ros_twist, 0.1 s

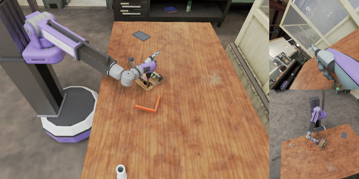R 731 -176 996, 9 99 -9, 100 -9 2, 0, tips 65 95 80, 22 31 63, 6 27 63, -11 29 67, -27 37 73. Base. Camera 653 -1021 1655, -1 66 -75, 100 2 0

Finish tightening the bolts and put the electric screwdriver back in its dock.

twist: {linear: {x: 0.000, y: 0.000, z: 0.000}, angular: {x: 0.00, y: 0.00, z: 0.00}}
gripper: {position: 0.000}
thumb: {thumb_x: 0.000, thumb_y: 0.000, thumb_z: 0.000}
index: {index_x: 0.000, index_y: 0.000, index_z: 0.000}
middle: {middle_x: 0.000, middle_y: 0.000, middle_z: 0.000}
ring: {ring_x: 0.000, ring_y: 0.000, ring_z: 0.000}
little: {little_x: 0.000, little_y: 0.000, little_z: 0.000}
cmd_vel: {linear: {x: 0.000, y: 0.000}, angular: {z: 0.00}}
